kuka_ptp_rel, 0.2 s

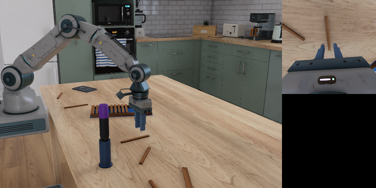R joints 38 47 -8 79 7 54 -56, 503 -419 54, 0 0 -100, -13 99 0, 30. Torso joints 430. Base. Camera 53 -1487 513, 38 89 -27, 92 -39 0

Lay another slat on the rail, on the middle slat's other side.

PTP_REL {A1 0.02, A2 2.13, A3 0.26, A4 -0.54, A5 0.16, A6 -1.55, A7 0.11}
GRIP(22.7)
